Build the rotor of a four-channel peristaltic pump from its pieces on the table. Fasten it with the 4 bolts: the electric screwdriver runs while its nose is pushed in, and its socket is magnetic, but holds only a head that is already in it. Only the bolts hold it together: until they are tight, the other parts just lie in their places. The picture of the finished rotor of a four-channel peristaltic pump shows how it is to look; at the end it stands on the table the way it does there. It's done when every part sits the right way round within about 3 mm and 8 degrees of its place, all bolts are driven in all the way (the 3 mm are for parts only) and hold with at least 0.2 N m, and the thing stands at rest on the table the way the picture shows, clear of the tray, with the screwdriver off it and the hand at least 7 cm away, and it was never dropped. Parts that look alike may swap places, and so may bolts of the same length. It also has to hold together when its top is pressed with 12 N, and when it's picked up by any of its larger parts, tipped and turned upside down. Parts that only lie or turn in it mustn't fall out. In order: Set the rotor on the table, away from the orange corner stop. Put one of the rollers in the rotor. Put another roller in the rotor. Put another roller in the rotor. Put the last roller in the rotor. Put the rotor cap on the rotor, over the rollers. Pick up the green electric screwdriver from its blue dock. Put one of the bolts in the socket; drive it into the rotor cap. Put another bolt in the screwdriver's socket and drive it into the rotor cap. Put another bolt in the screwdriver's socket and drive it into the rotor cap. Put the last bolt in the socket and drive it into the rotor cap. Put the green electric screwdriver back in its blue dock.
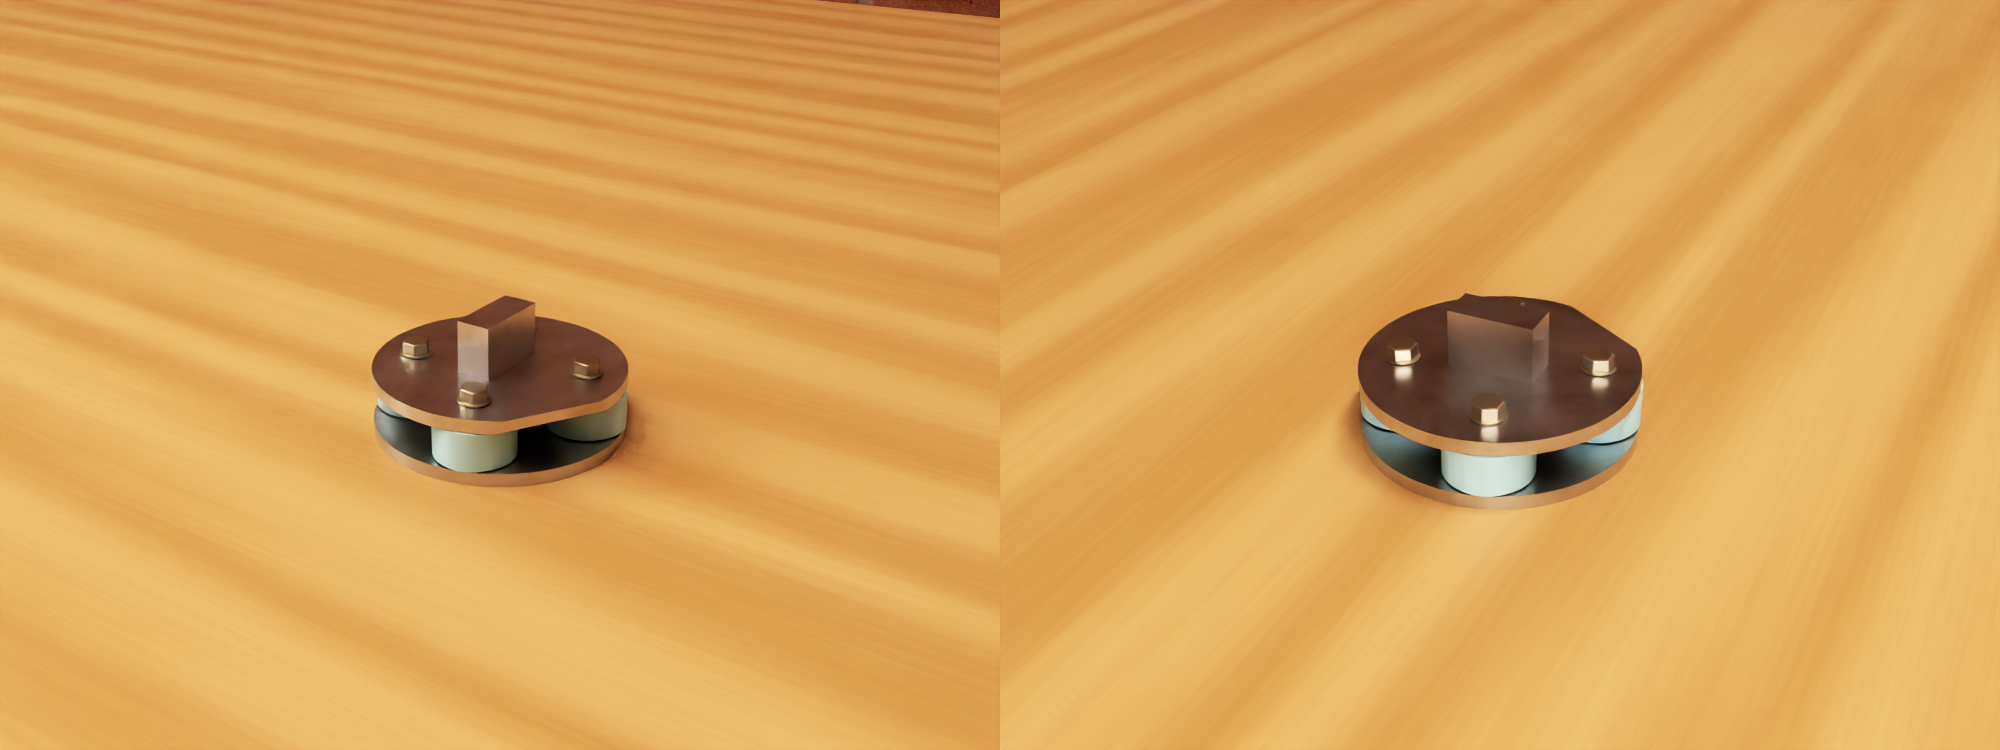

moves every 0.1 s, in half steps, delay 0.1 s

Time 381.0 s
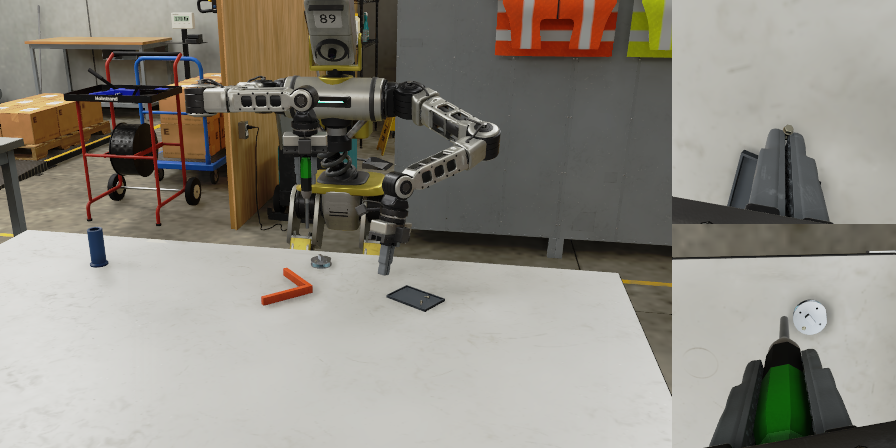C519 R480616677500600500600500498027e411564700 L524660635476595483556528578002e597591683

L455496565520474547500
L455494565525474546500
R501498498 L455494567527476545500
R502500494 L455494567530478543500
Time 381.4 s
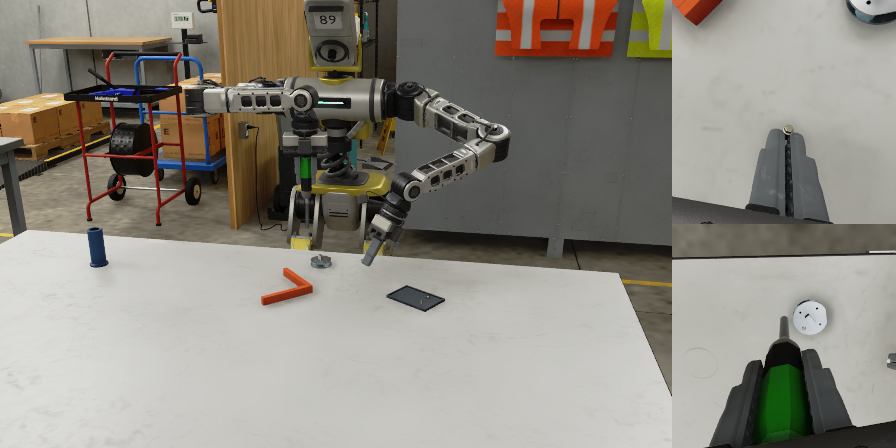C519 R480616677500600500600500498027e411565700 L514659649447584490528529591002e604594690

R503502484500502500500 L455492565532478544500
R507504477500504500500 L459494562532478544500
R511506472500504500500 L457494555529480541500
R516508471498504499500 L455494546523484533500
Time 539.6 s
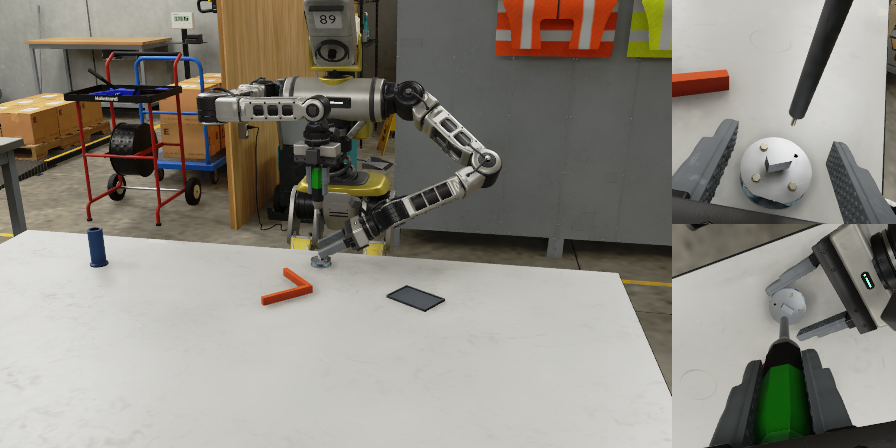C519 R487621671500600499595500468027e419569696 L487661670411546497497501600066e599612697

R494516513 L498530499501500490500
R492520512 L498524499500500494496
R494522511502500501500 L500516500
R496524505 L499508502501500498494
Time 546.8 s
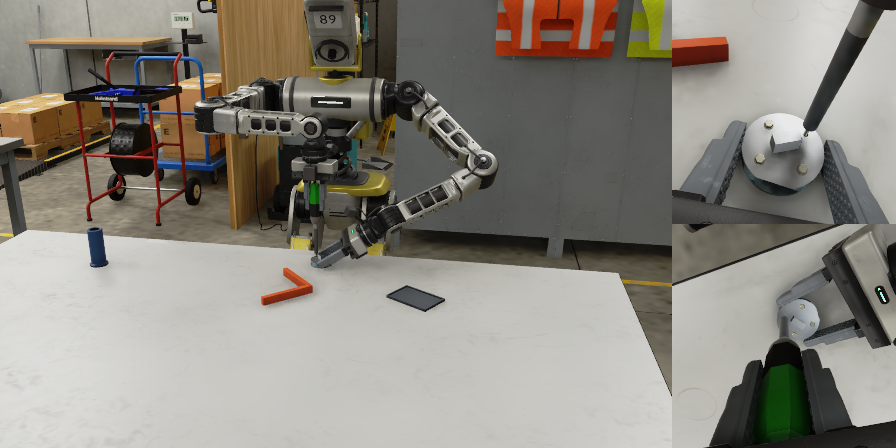C519 R485632673500600500595500468027e417575697 L487667670414550497497501600055e597613695

R499504502
hold
R500500500
hold
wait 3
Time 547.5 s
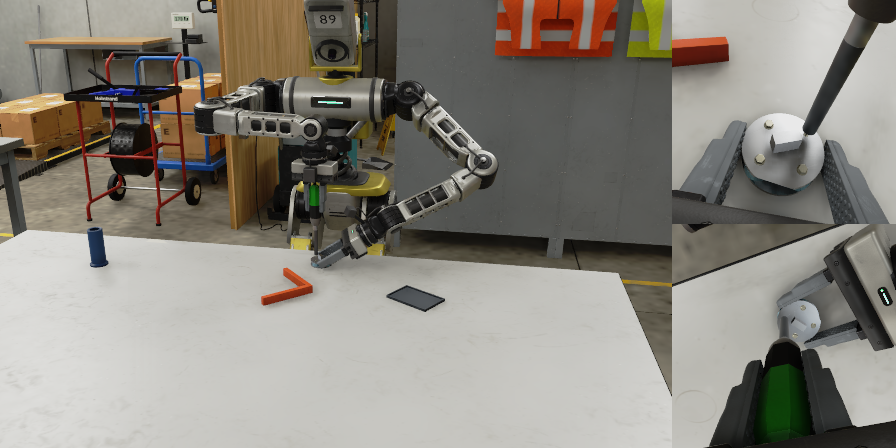C519 R485633674500600500595500468027e417576697 L487667670414550497497501600055e597613695

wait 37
R500500500
R500506500
R500514500
R500518500
R500520500
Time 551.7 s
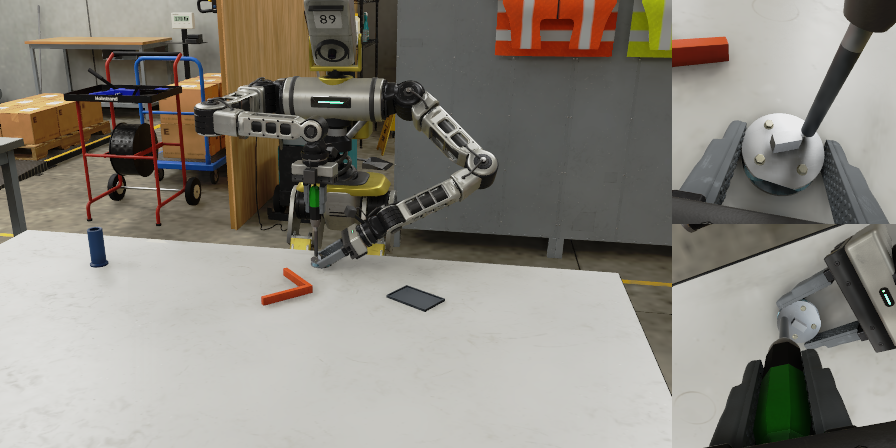C519 R485635674499600500595500468027e417576697 L487667670414551497497501600055e597613695

hold
hold
hold
hold
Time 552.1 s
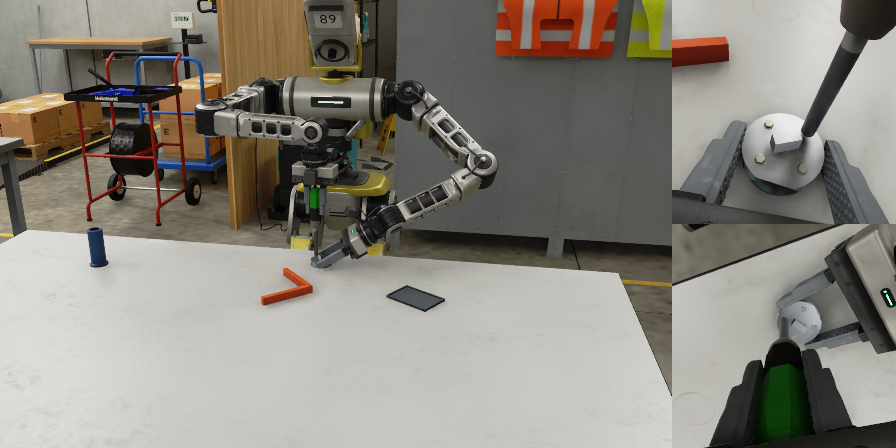C519 R485635673499600500595501468027e417577697 L487667670414551497497501600055e597613695

hold
hold
hold
R500514500
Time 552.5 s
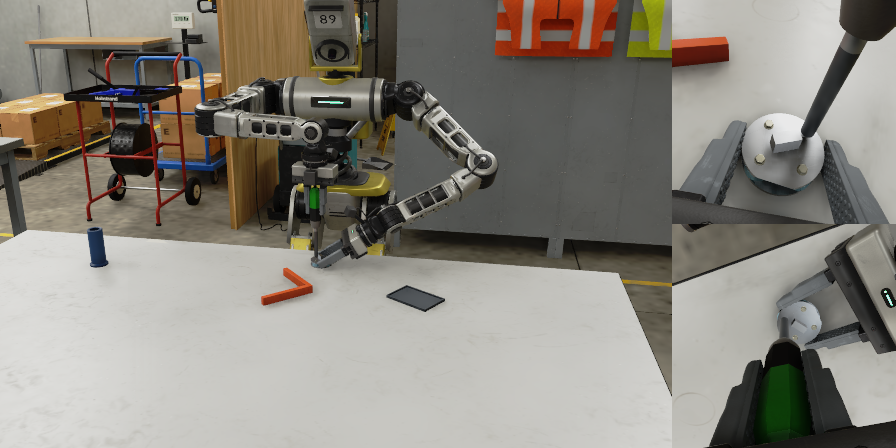C519 R485635673499600500595501468027e417577697 L487667670414551497497501600055e597613695

hold
hold
hold
R500514500
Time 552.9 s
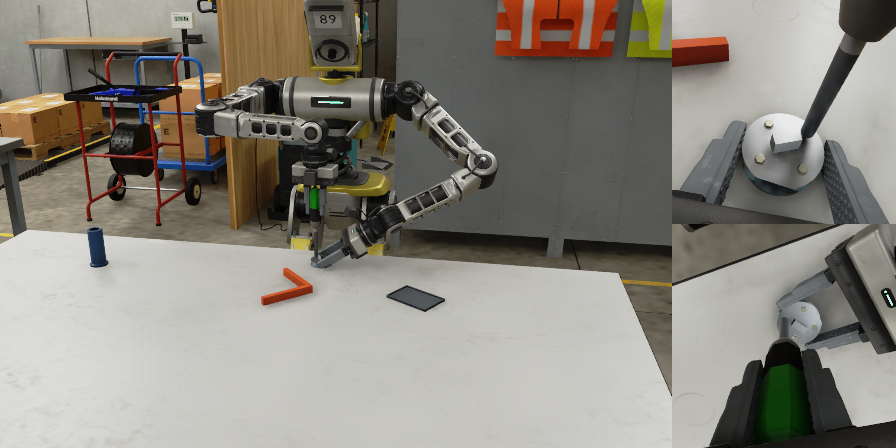C519 R485635673499600500595501468027e417577697 L487667670414551497497501600055e597613695

hold
hold
R500514500
hold
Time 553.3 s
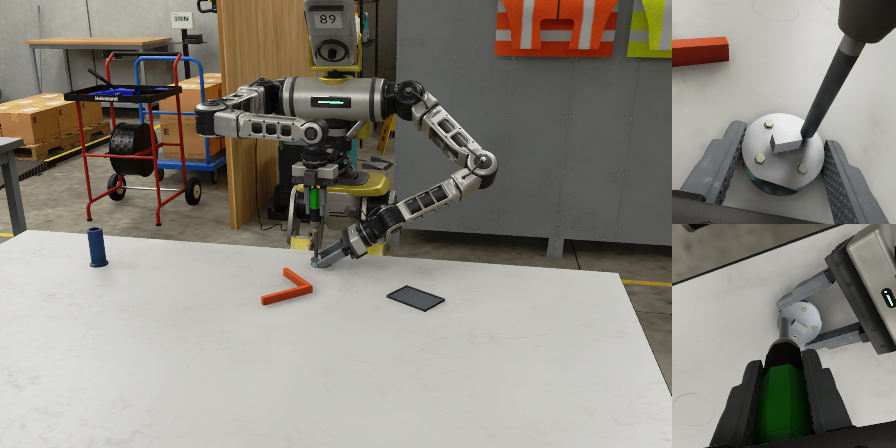C519 R485635673499600500595501468027e417577697 L487667670414551497497501600055e597613695

hold
R500514500
hold
hold
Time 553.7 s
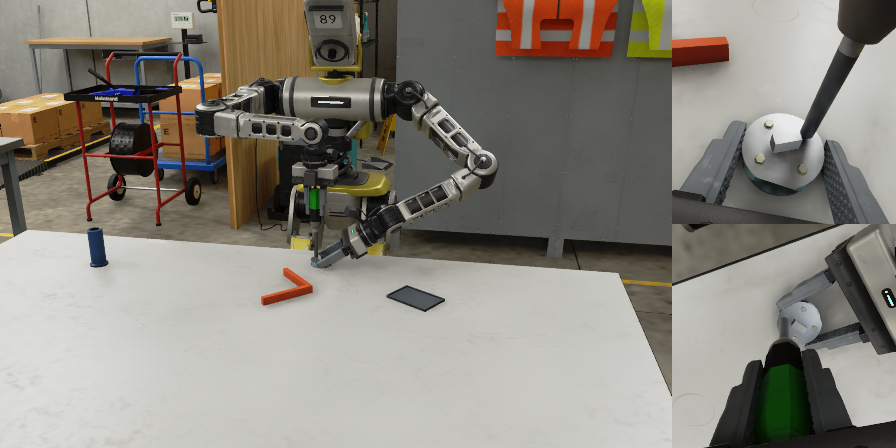C519 R485636673499600500595501468027e417577697 L487667670414551497497501600055e597613695

hold
R500514500
hold
hold
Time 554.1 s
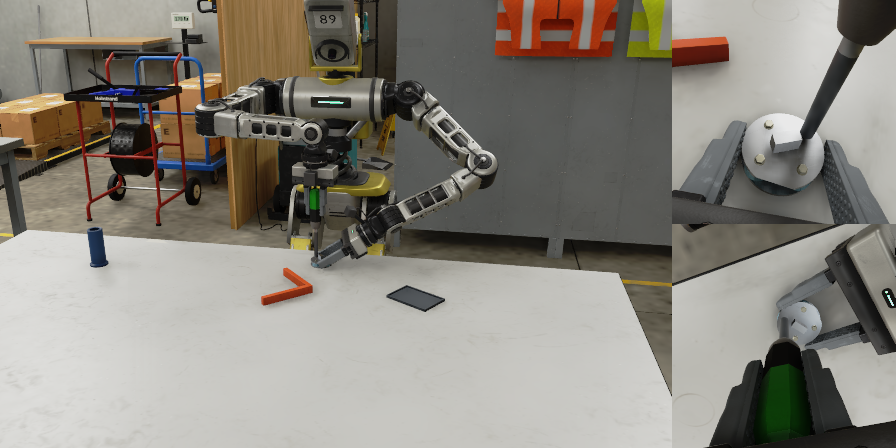C519 R485636673499600500595501468027e417577697 L487667670414551497497501600055e597613695

R500514500
hold
hold
hold
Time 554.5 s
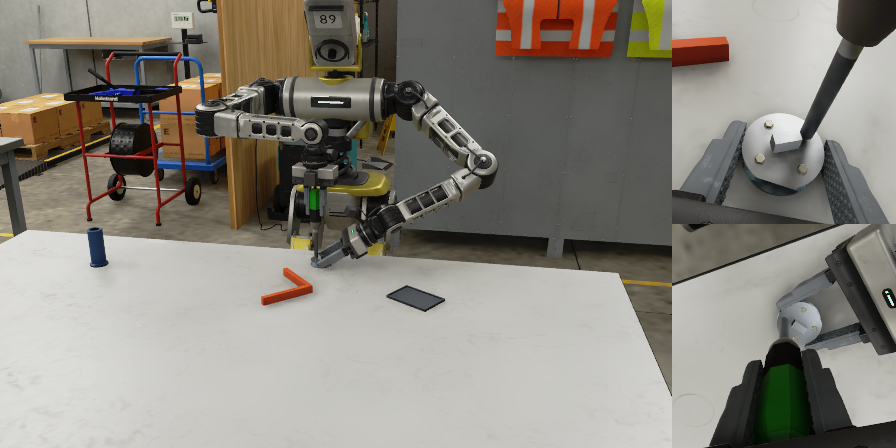C519 R485636673499600500595501468027e417577697 L487667670414551497497501600055e597613695

hold
hold
hold
hold
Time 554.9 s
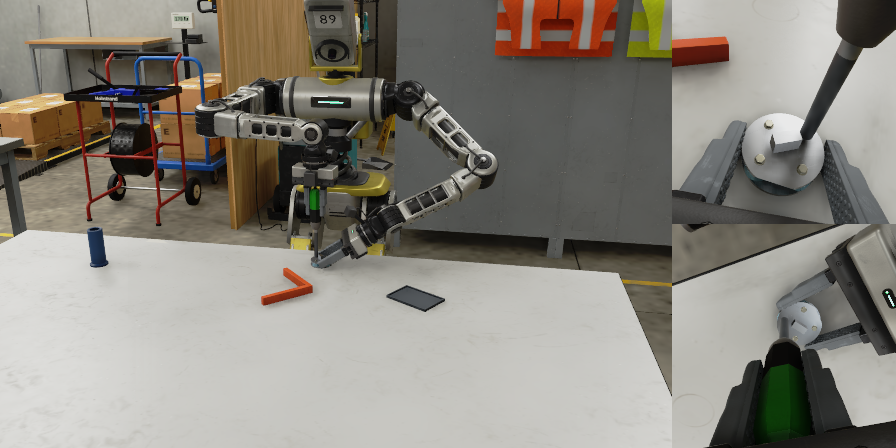C519 R485636673499600500595501469027e417577697 L487667670414550497497501600055e597613695

Re499518502
hold
hold
hold
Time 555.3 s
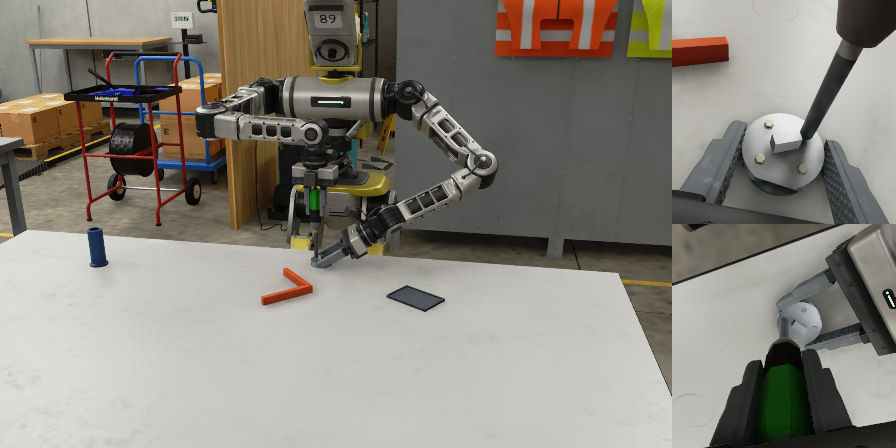C519 R485636673499600500595501468027e417579697 L487667670414551497497501600055e597613695

hold
R500514500
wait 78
R500512500
R499506502
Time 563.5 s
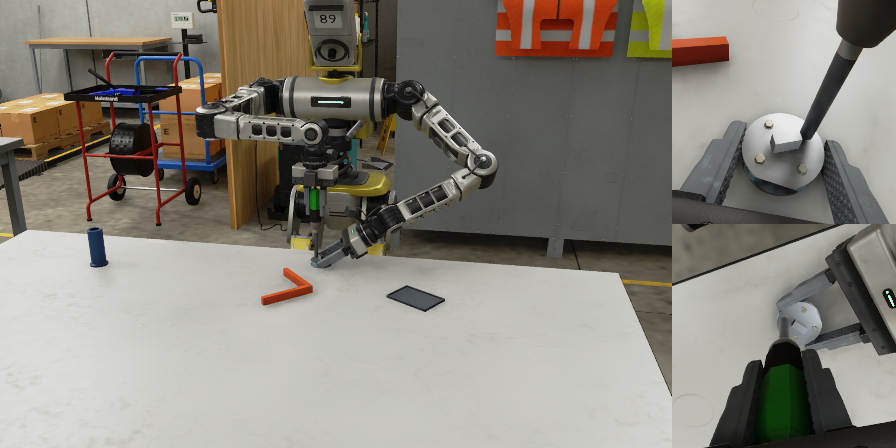C519 R485636673499600500595501468027e417579697 L487667670414551497497501600055e597612695

R499498502
R500486500
R500478500
R500472500
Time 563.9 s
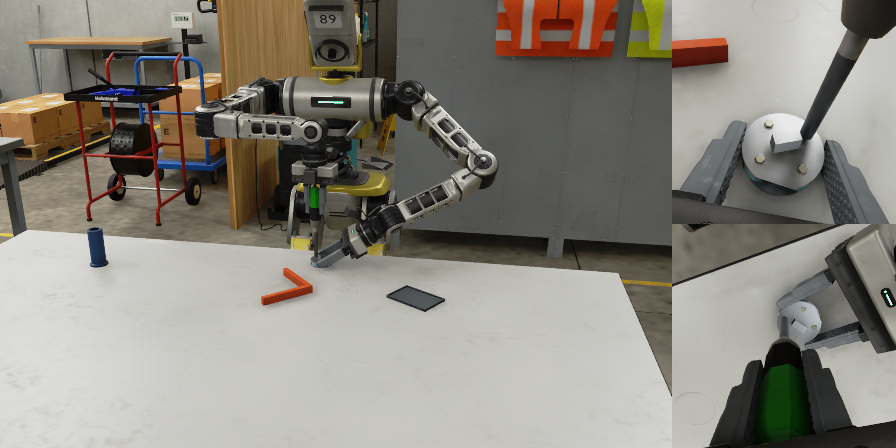C519 R485633673499600500595500468027e417577697 L487667670414550497497500600055e597613695

R499476502 L500502500500500500514
R500488500 L500500500500500500511
hold
hold
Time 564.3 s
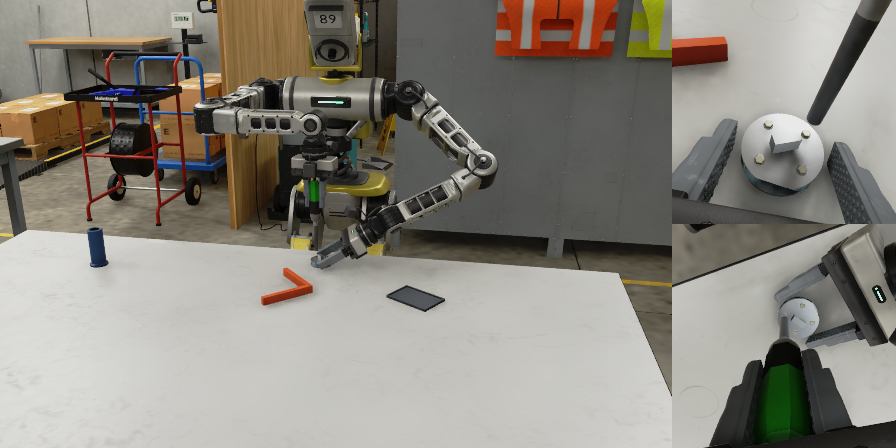C519 R485630674500600500595500468027e417576697 L487667670414550497497500600066e597613695

R500496500 L502500501
R497490501 L506494500
R489484501500502500500 L513488500
R470478501500504500500 L523478501
R449476500500506500500 L533472502
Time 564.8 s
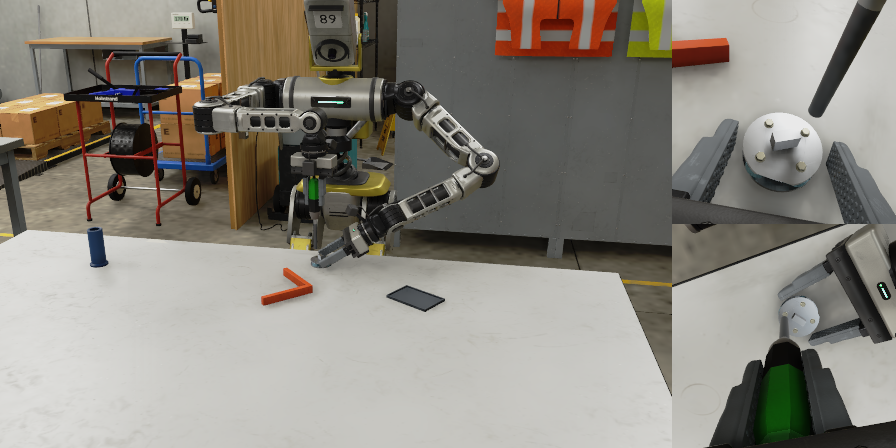C519 R484628674500600500594500467027e414574698 L489665670414550497497500600066e600610696

R428478502500510500500 L544466502
R413482501500512500500 L556462504501500498500
R405484502500512500500 L566460503501500492500
R403484502499512502500 L575460503501500484500
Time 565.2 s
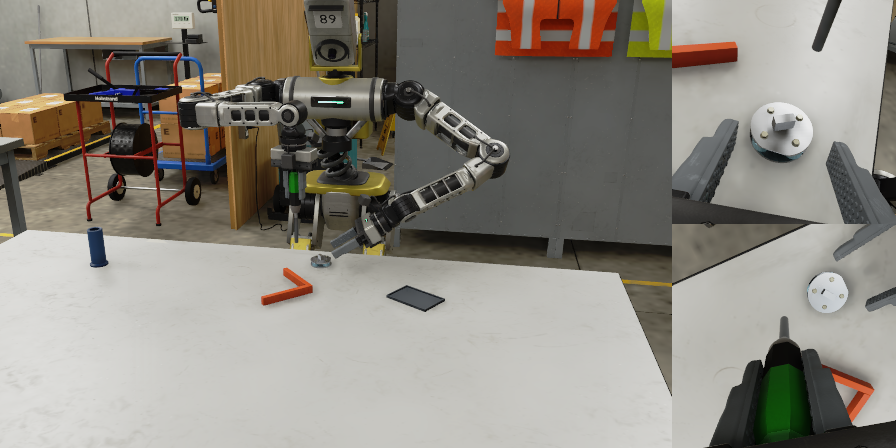C519 R467624674500600500592500460027e400573707 L500657670415552497496501600066e610602701

R400484503499514502500 L580458501500500475500
R400486503502514501500 L583458502500502466500
R400486503502512501500 L585458503502500461500
R401486501500512500500 L585460503503500459500
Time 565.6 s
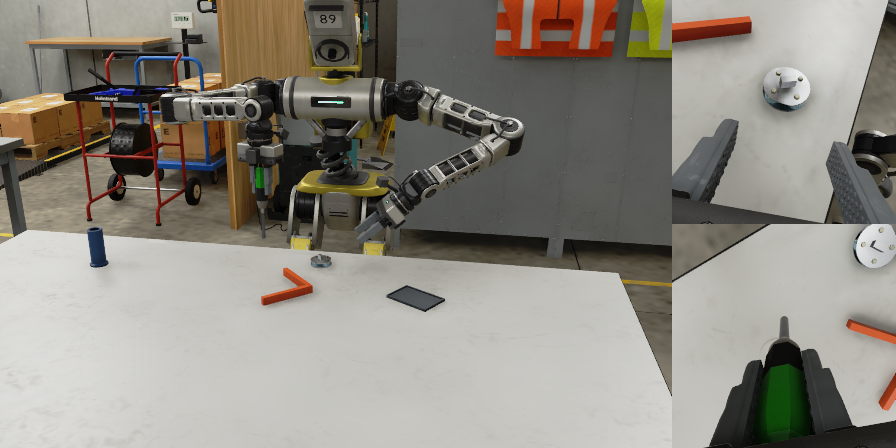C519 R448621674500600500588500452027e389572716 L515649671425566497497501600066e617590705

R401486499499512502500 L577464502502500463500
R401486499499514502500 L563470502502500469500
R403484500500514500500 L542478501501500477500
R403484502500512500500 L523488501501502485500
